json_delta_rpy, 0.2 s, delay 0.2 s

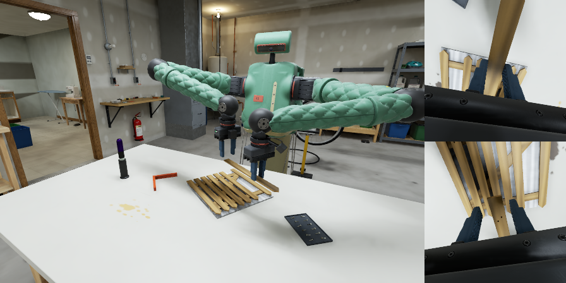R 662 -18 209, -1 1 -100, -86 51 1, 46. L 760 151 181, 0 0 -100, 86 -51 0, 26. Base. Camera 1445 339 539, -83 -46 -31, -48 87 0

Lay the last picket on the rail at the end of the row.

{"right": {"position": {"x": -0.7, "y": 0.2, "z": -10.3}, "rotation": {"roll": -0.1, "pitch": 0.7, "yaw": -0.1}}, "left": {"grip": 0.00}}
